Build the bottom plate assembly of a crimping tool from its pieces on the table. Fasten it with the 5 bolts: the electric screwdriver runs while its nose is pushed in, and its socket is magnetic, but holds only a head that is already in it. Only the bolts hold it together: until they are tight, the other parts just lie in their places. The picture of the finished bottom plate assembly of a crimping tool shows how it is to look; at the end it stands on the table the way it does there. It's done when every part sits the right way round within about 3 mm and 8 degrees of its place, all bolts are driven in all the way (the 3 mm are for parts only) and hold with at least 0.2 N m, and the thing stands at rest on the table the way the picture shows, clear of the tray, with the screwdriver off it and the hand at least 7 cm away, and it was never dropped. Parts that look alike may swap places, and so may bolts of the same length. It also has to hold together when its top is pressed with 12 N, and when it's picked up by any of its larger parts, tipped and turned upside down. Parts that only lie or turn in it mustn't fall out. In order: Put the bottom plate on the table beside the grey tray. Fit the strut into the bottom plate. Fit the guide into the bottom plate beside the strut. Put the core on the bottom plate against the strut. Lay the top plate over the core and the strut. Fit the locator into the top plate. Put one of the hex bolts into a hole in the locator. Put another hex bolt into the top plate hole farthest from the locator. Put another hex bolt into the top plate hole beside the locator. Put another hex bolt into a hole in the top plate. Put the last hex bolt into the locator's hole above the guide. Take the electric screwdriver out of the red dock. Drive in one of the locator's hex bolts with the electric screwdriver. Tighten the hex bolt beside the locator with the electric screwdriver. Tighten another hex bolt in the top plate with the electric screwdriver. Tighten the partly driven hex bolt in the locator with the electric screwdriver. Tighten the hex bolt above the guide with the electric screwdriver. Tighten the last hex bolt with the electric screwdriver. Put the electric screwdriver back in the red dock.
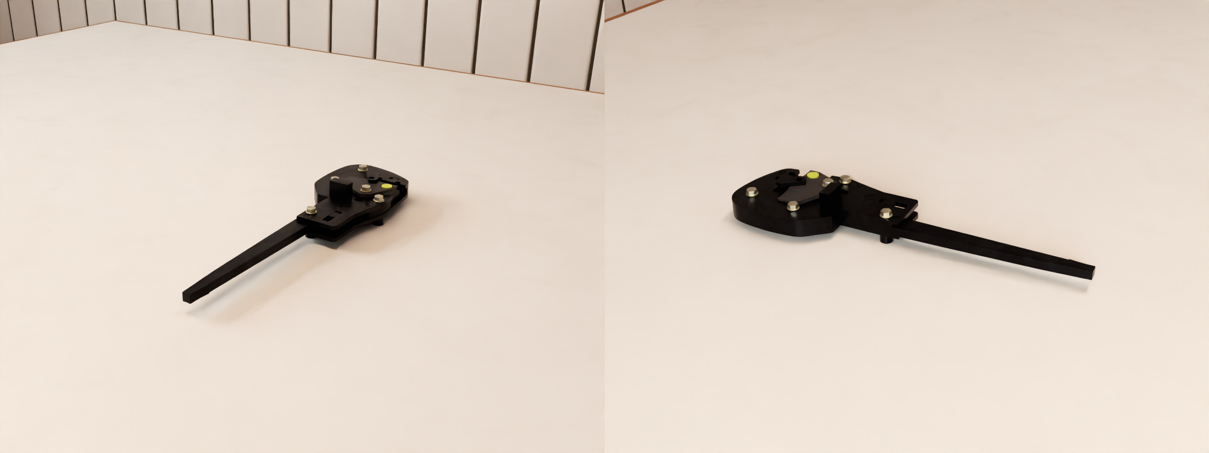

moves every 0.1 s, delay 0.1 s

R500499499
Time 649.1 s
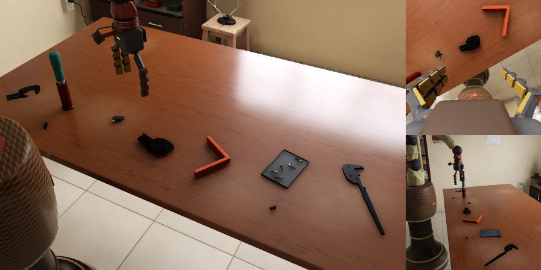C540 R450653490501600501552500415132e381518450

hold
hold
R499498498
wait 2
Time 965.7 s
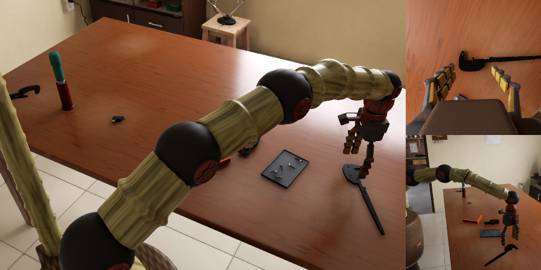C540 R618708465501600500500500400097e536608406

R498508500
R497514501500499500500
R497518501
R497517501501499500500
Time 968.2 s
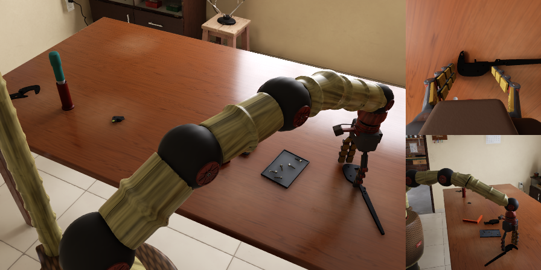C540 R616719466500600500501500400097e537613408

hold
hold
hold
hold
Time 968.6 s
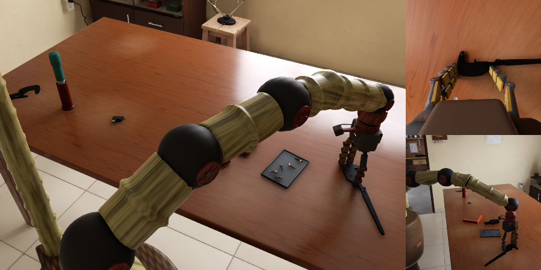C540 R616719466500600500501500400085e537614408

hold
R499498498500500500490
hold
hold
hold
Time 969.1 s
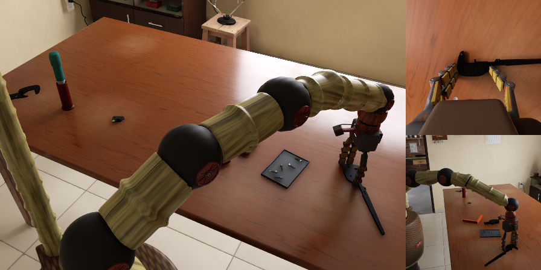C540 R616719466500600500501500400084e537613408

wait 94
R500498499
R500496499
R500493499
R499488499
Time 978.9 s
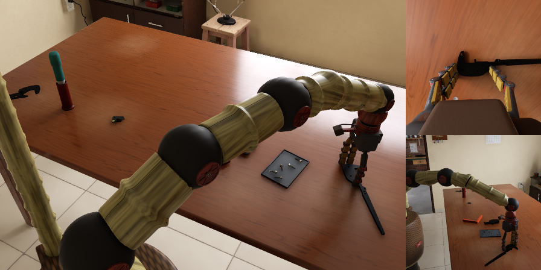C540 R617719466500600500501500400084e537613408

R498482499
R497476499
R494475501
R486478506500502500500
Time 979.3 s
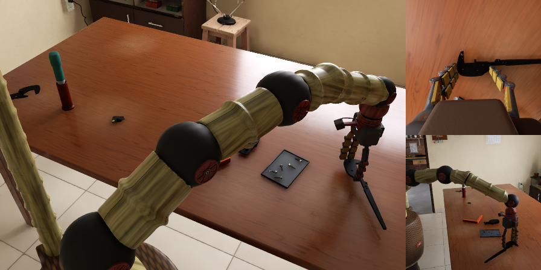C540 R616711467501600500501500400084e536608407

R476483512500505500500
R465488519499507500500
R458492523499507500500
R456496525500507500500
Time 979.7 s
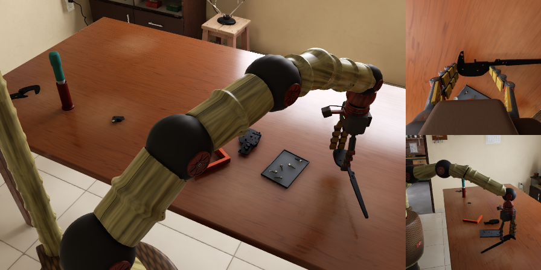C540 R603707474501600500492500400084e528600411

R456497523500508500500
R457497523500508501500
R456497523500508501500
R455498525500508500500
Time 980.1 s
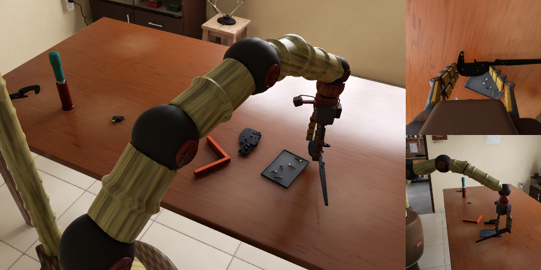C540 R585707485501600500481500402084e519595415

R453498526500508500500
R452497526500508501500
R453496526500508501500
R454497525500508500500
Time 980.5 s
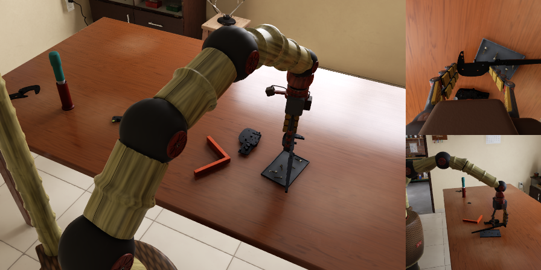C540 R565707496501600499469500405084e509592421

R456498523500508500500
R457497523500508501500
R459497522500508501500
R462500520500507500500
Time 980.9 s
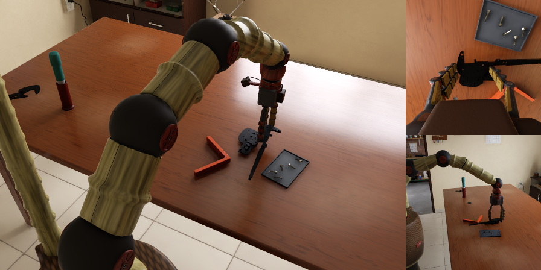C540 R547707507500600499458499409084e500591426

R468504517501505500500
R478507511501503501500
R488509505500502501500
R495507502
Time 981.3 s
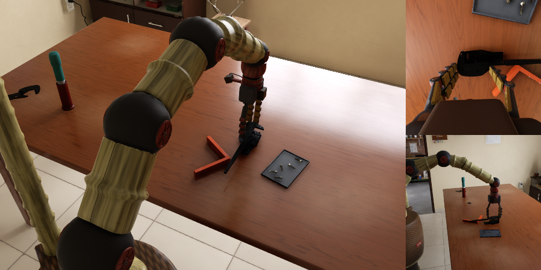C540 R537711512500600499453499412084e496593429

R498504500
hold
hold
hold
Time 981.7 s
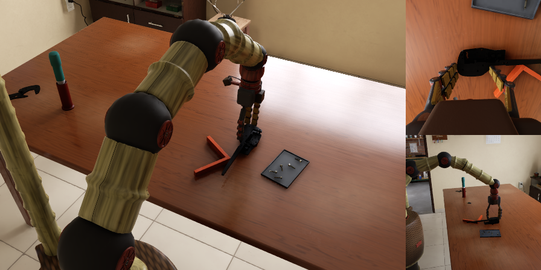C540 R537713513500600499453499412084e495594430

hold
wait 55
R500498499
R500500500500501499500
R500501500499501499500
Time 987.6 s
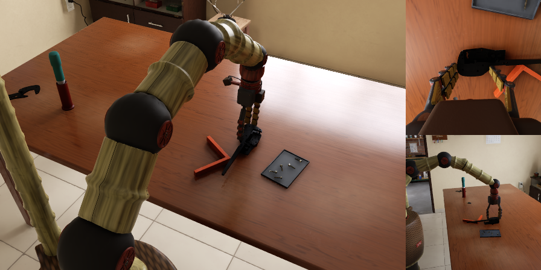C540 R537713513501600499452500412084e496594430

R499501499
hold
R499499498
hold
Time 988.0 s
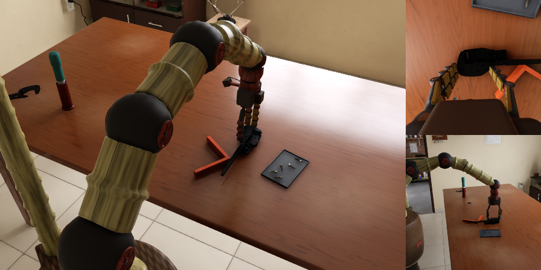C540 R537714513501600499452499412084e495595431

R500499499
R500500499
R500500498
R500501498
